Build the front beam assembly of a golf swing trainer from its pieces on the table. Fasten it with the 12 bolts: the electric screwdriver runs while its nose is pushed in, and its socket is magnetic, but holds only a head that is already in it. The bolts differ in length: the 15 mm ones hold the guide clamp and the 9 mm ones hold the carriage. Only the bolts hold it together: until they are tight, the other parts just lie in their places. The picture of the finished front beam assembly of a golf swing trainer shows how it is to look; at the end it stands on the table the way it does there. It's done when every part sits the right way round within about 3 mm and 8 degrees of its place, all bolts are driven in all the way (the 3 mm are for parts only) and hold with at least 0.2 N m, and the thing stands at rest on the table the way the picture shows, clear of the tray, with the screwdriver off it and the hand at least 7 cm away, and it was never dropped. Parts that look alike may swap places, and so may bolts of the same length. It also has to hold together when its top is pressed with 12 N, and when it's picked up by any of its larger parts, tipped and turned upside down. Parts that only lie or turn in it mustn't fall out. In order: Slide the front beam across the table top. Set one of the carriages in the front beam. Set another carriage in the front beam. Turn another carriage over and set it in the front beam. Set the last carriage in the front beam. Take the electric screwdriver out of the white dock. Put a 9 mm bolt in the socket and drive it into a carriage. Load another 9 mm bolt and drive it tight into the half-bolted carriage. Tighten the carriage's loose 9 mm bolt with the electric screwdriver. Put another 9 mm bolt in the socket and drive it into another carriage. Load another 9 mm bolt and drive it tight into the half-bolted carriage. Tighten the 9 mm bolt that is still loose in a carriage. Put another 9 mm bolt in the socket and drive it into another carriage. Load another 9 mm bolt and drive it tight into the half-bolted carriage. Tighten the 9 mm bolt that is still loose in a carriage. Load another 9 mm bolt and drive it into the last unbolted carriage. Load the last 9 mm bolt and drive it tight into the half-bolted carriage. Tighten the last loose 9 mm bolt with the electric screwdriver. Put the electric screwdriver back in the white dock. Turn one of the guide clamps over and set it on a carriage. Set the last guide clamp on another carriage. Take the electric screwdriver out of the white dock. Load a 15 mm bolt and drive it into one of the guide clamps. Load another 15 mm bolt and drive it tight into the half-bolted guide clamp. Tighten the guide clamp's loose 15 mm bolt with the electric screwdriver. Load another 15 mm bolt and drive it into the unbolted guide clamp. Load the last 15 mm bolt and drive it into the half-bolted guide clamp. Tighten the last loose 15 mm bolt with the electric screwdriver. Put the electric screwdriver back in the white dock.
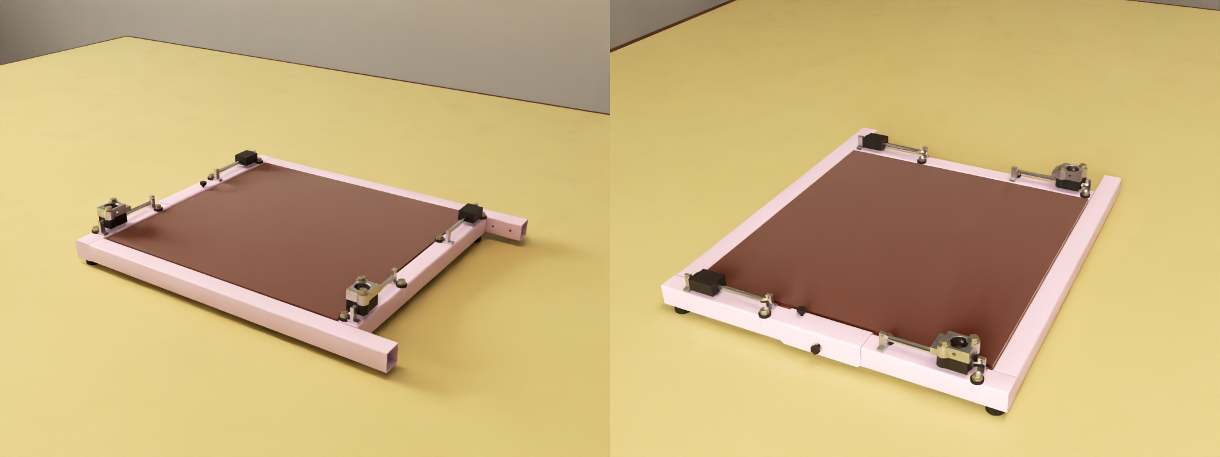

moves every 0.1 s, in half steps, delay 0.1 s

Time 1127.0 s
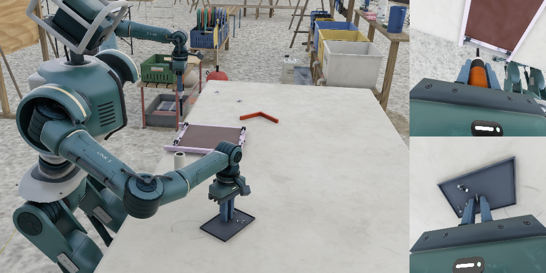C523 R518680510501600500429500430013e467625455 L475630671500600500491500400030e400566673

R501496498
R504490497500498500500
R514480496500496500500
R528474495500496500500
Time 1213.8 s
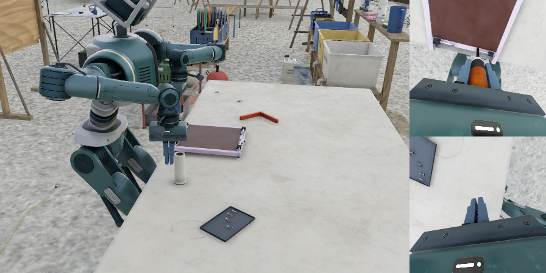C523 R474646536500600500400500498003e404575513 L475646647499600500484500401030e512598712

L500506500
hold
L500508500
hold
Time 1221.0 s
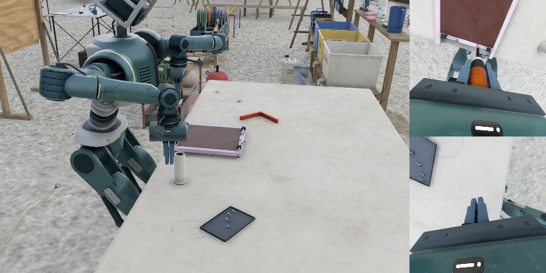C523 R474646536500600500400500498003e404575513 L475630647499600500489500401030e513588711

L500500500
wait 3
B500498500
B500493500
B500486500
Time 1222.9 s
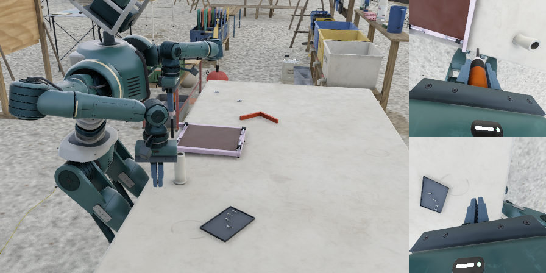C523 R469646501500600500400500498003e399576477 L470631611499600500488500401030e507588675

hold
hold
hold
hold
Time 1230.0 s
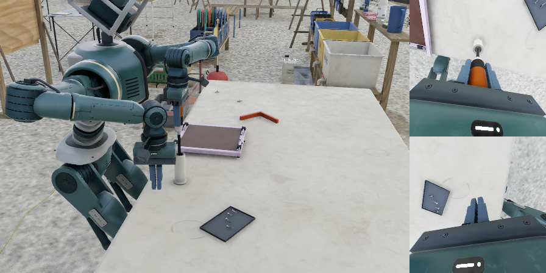C523 R469646499500600500400500498003e399575476 L480631568499600500484500401030e503580639

L497564501
L499556502
L501542503
L501526503
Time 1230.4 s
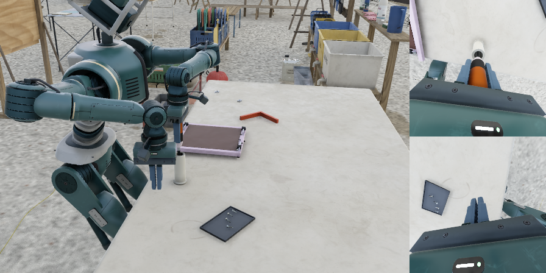C523 R469646499500600500400500498003e399575476 L480644568499600500484500401030e504587639

L500514500
hold
hold
L500498500
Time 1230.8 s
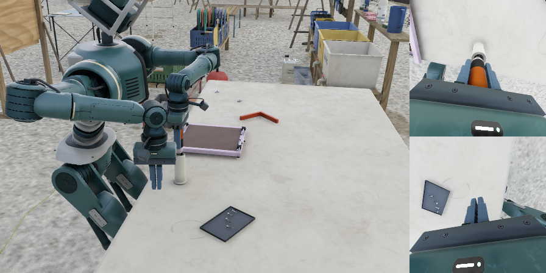C523 R469646499500600500400500498003e399575476 L480647568499600500484500401030e504588639

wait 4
L500502500
L501504498
hold
L501500498
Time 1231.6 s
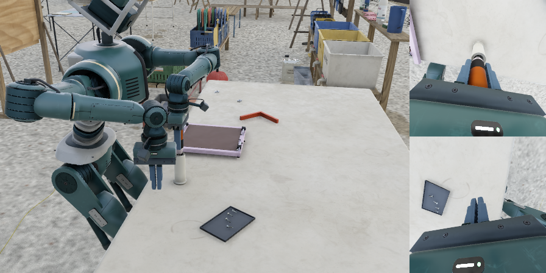C523 R469646499500600500400500498003e399576476 L480648568499600500484500401030e504588639

L500500500
L500502500
hold
L500500500
L500502500
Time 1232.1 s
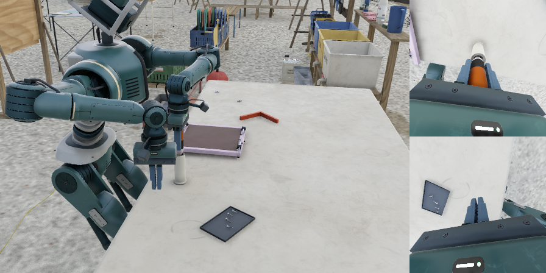C523 R469646499500600500400500498003e399576476 L480648568499600500484500401030e504588639

hold
hold
L500500500
hold
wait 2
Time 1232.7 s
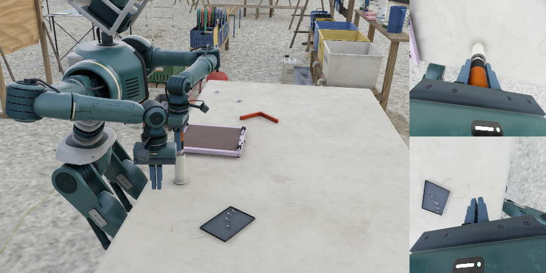C523 R469646499500600500400500498003e399575476 L480649568499600500484500401030e504589639

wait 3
L500500500
L498502499
hold
L500500500
L500500500
L500502500
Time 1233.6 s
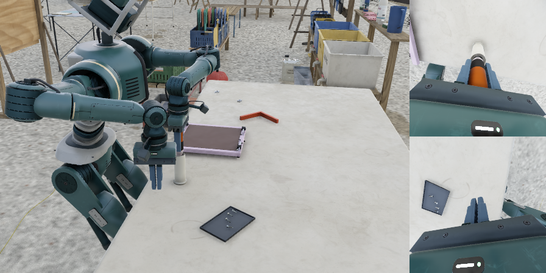C523 R469646499500600500400500498003e399575476 L480650568499600500484500401030e504589639

L500502500
hold
L500502500
hold
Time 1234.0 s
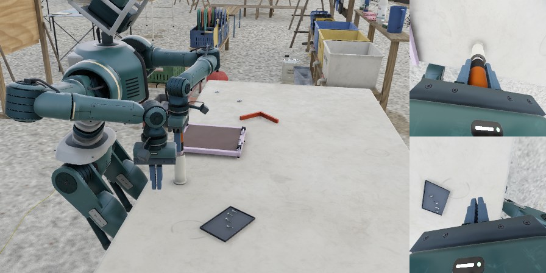C523 R469646499500600500400500498003e399575476 L480650568500600500484500401030e504589639

hold
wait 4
Le498492499
hold
hold
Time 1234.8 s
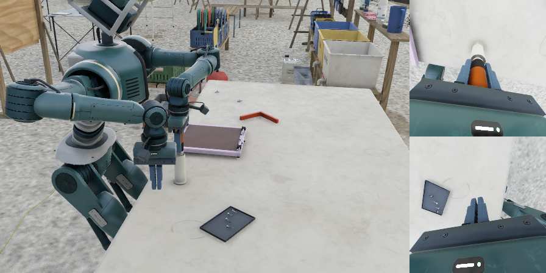C523 R469647499500600500400500498003e399577476 L480650568500600500484500401030e504588639

hold
hold
hold
hold
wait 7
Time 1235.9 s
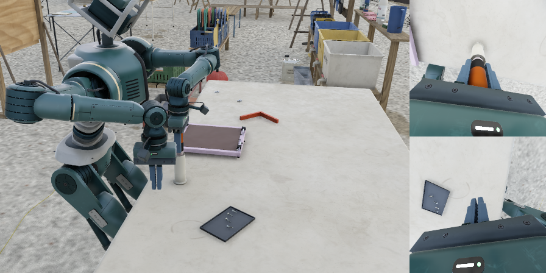C523 R469646499500600500400500498003e399576476 L480650568500600500484500401030e504588639

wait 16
L499500502500500500528
hold
hold
hold
hold
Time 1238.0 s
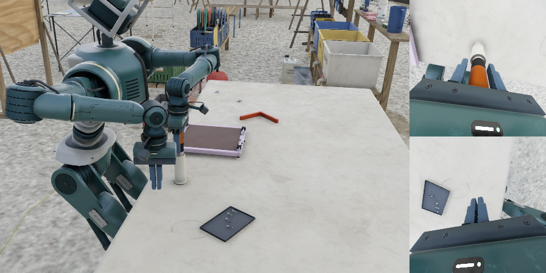C523 R469646499500600500400500498003e399576476 L480650568500600500484500401054e504588639

hold
L500498500
L500492500
L500484500
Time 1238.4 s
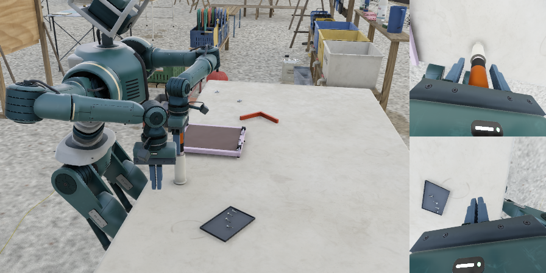C523 R469646499500600500400500498003e399576476 L480650568500600500484500401058e504588639

L500474500
L500464500
L503454499
L504448500
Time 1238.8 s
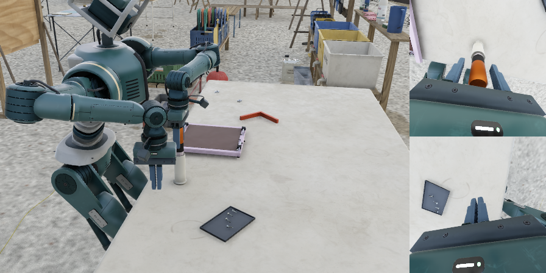C523 R469646499500600500400500498003e399576476 L480642568500600500484500401058e504584639

L502446501
L500444500
L500442500
L498442499
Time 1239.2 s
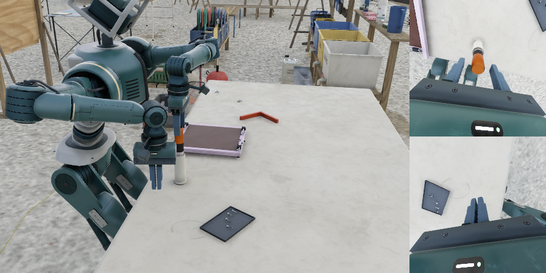C523 R469646499500600500400500498003e399576476 L480630568500600500484500401058e503578640

L498448499
L498456499
L500466500
L499476502
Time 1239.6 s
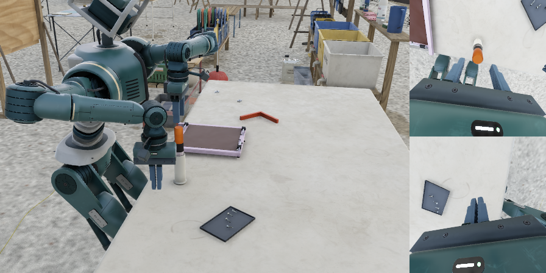C523 R469646499500600500400500498003e399576476 L480620568500600500484500401058e501573640

hold
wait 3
L500500500
hold
B500502500
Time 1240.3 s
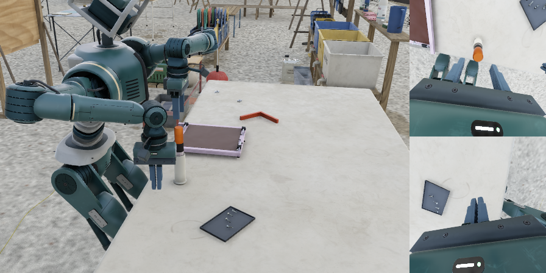C523 R469646499500600500400500498003e399576476 L480619568500600500484500401058e501573640

B500507500
B500514500
B500520500
B500524500
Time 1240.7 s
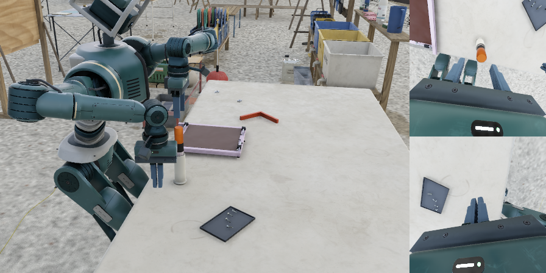C523 R470646506500600500400500498003e399576481 L481619574500600500484500401058e502573645

B500528500
B499532500
B499535500
B500536500
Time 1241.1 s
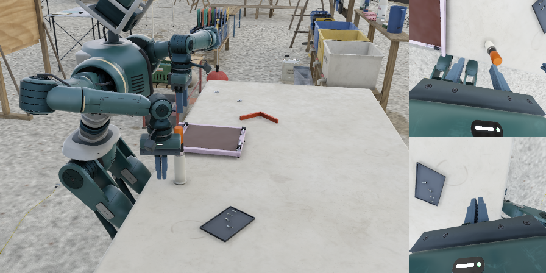C523 R471646518500600500400500498003e401576495 L482619586500600500484500401058e503573658

B500536500
L501500498 B500535500
B500533500
B500531500
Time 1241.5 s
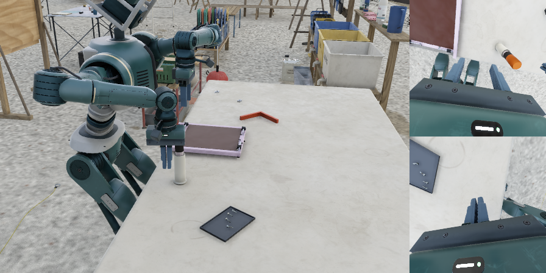C523 R473646533500600500400500498003e404576510 L485619601500600500484500401058e506573673

B499526499
B499522499
B500517500
B500511501
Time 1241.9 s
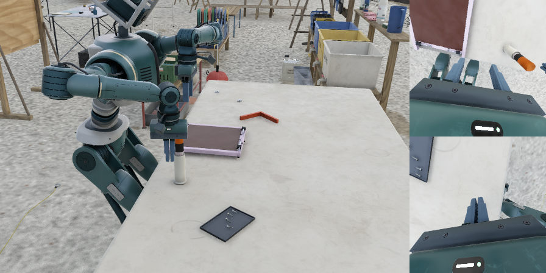C523 R474646542500600500400500498003e405576520 L486619611500600500484500401058e507573683

B500505500
hold
hold
hold
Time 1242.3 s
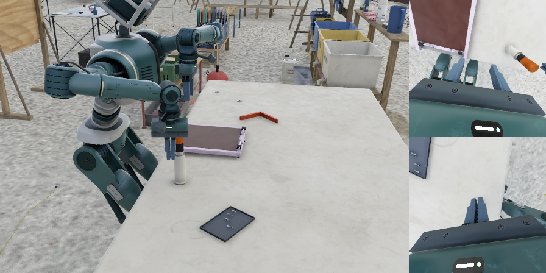C523 R475646543500600500400500498003e405576521 L486619612500600500484500401058e507573684

hold
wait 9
L502502505
L505504516
L512508536500502500500
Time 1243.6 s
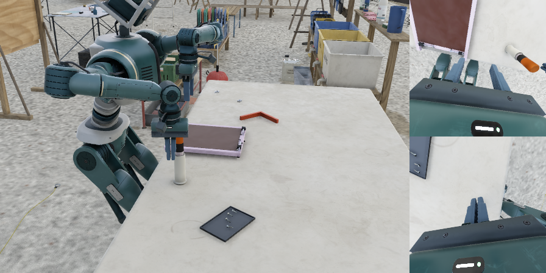C523 R475646544500600500400500498003e405576521 L487619614500600500484500401058e508573685

L520514556500504500500
L525520575500504500500
L530524587500504500500
L531528594500504500503
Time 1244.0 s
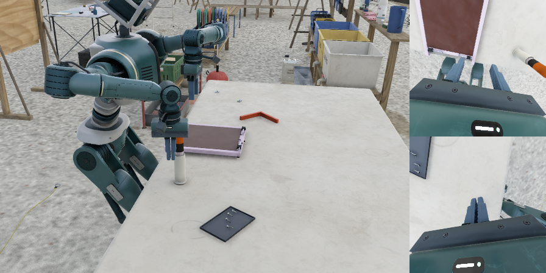C523 R475646544500600500400500498003e405576521 L492623629500600499481499402058e512576701

L534528596502504501500
L534524598502506501495
L531522599
L530524600500504500500
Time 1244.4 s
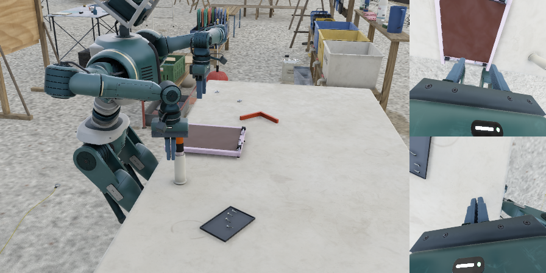C523 R475646544500600500400500498003e405576521 L499629650499600499478499402056e512582724

L530524600501504498500
L531524599503506499500
L534524598502506501500
L534524596502504501500
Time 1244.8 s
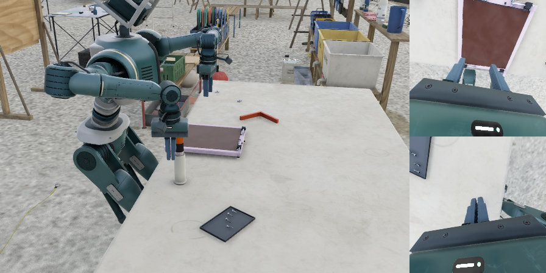C523 R475646544500600500400500498003e405576521 L506634671500600499474499403056e504587746

L535522599500504500500
L532520597500504500500
L531520594501504498500
L528524590503504499500
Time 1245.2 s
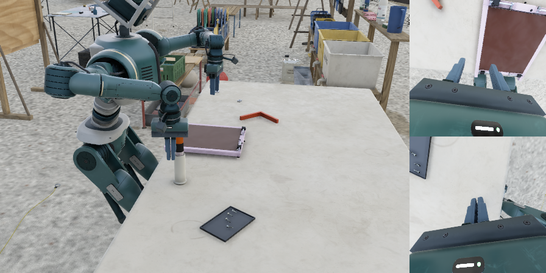C523 R475646544500600500400500498003e405576521 L513639692500600499471499404056e491592764

L530526591502504501500
L530526591500506500500
L531526594501506498500
L528526595501504498500
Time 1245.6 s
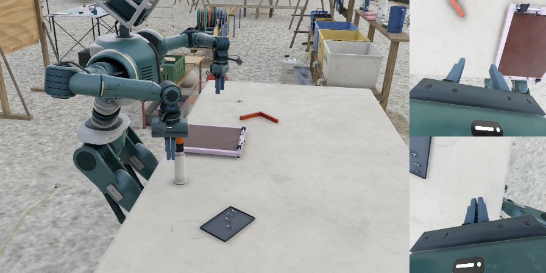C523 R475646544500600500400500498003e405576521 L519644712500600500468500405056e477595774

L527526597500504500500
L526526598500504500500
L529524598501504498500
L532522597503506499500
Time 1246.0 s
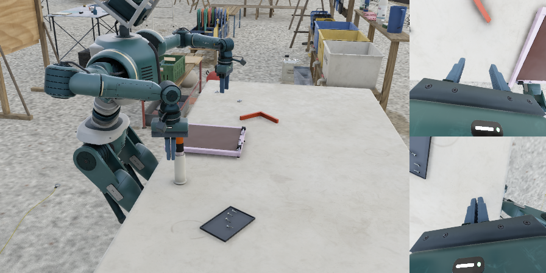C523 R475646544500600500400500498003e405576521 L525650733500600500465499406056e466596780

L534522598
L533524599500504500500
L533526595500506500500
L534528593501506498500
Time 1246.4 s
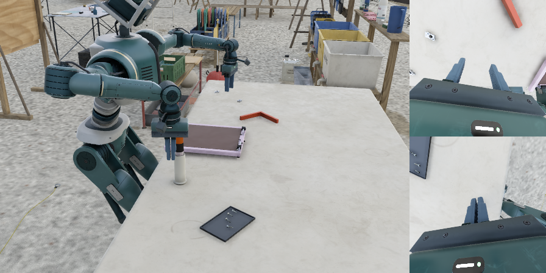C523 R475646544500600500400500498003e405576521 L533656756499600500461499408056e462597781

L535530591501504498500
L533530591501504498500e512498495
L528530588500504500500
L527532581502504501500
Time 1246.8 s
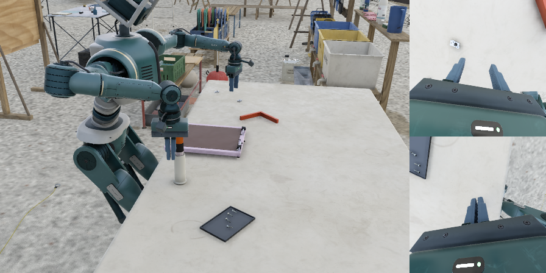C523 R475646544500600500400500498003e405575521 L539661774499600499458499409056e465597780

L525536568503504499500
L522530553501504498500
L513522534
L507512517
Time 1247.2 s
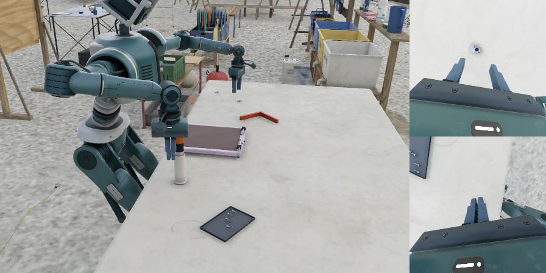C523 R475646544500600500400500498003e405576521 L543668786499600500456499410056e469599778

L503506506
hold
hold
hold
hold
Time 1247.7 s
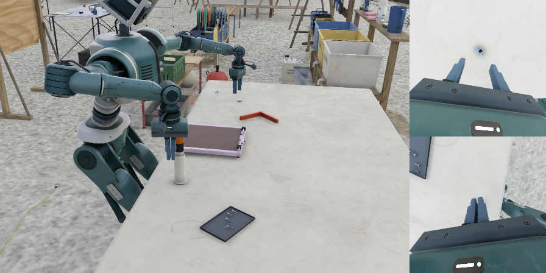C523 R475646544500600500400500498003e405576521 L543669786500600500456500410056e470600778

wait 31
L500500500500504500500
L498502499500512500500
L499504497500522500500
L500506496500536500500
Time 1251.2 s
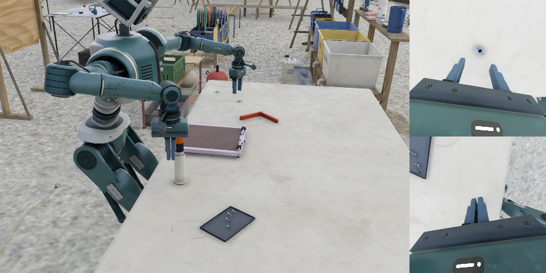C523 R475646544500600500400500498003e405576521 L543669786500600500448500414056e470600778

L503506495500550500500
L504506493500564500500
L504508493500570500480
L503508490500574500500
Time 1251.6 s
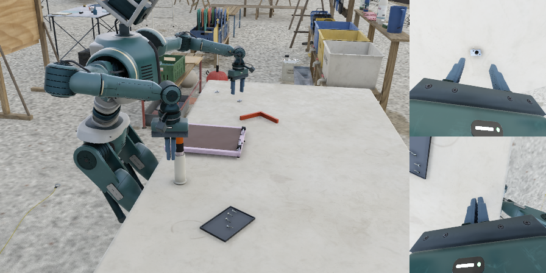C523 R475646544500600500400500498003e405576521 L544670785500600500417500445051e470600778

L503508490500574500500
L503508490500574500500
L503510490500574500500
L505510491500574500500
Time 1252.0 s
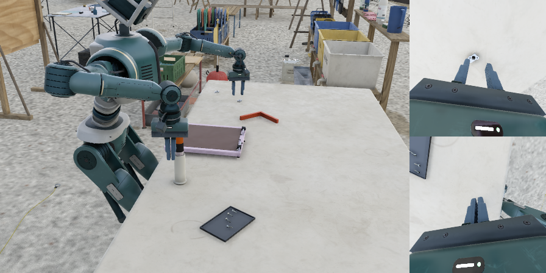C523 R475646544500600500400500498003e405576521 L544672783500600501400500496036e471601777

L504510493500570500500
L501512494500562500500
L500518496500552500500
L502522496500538500500
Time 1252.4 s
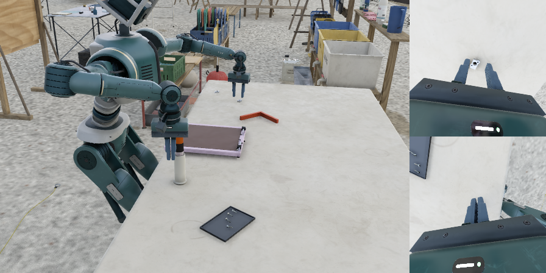C523 R475646544500600500400500498003e405576521 L545675781500600501409500542036e472602777

L501526498500522500500
L498526499500510500500
L498520499
L500512500
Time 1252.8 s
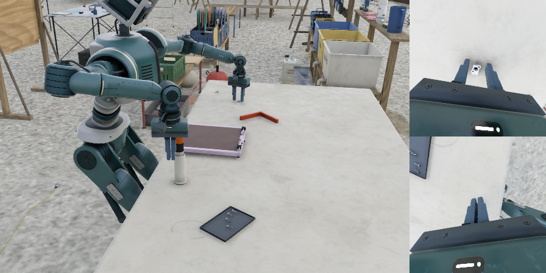C523 R475646544500600500400500498003e405576521 L545680781500600501414500552036e473604776

L499506502
hold
L500500500500500500464
hold
